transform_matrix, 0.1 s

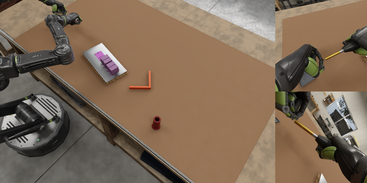R 618 -117 886, 42 -21 -88, 90 24 37, 0, tips 36 65 102, 20 35 72, 5 34 71, -9 30 67, -21 29 64. L 592 33 885, -25 -48 -84, -97 6 25, 0, tips 18 -39 106, 20 -52 107, 6 -45 62, -11 -43 56, -22 -42 51. Base. Camera -36 -1171 1863, 42 35 -84, 64 -77 0
right matrix: -0.137 0.897 0.421 0.618 0.947 0.242 -0.209 -0.117 -0.289 0.371 -0.883 0.886; gripper: 0.000; thumb: 0.036 0.065 0.102; index: 0.020 0.035 0.072; middle: 0.005 0.034 0.071; ring: -0.009 0.030 0.067; little: -0.021 0.029 0.064
left matrix: 0.068 -0.966 -0.250 0.592 -0.876 0.062 -0.478 0.033 0.477 0.252 -0.842 0.885; gripper: 0.000; thumb: 0.018 -0.039 0.106; index: 0.020 -0.052 0.107; middle: 0.006 -0.045 0.062; ring: -0.011 -0.043 0.056; little: -0.022 -0.042 0.051
base: 0.000 0.000 0.000

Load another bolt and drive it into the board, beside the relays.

right matrix: -0.137 0.897 0.420 0.617 0.948 0.242 -0.207 -0.117 -0.287 0.369 -0.884 0.887; thumb: 0.034 0.074 0.096; index: 0.022 0.043 0.056; middle: 0.006 0.042 0.055; ring: -0.010 0.040 0.051; little: -0.021 0.040 0.048
left matrix: 0.068 -0.966 -0.250 0.592 -0.877 0.062 -0.477 0.034 0.477 0.251 -0.842 0.885; thumb: 0.020 -0.053 0.097; index: 0.022 -0.039 0.099; middle: 0.006 -0.044 0.063; little: -0.021 -0.041 0.052
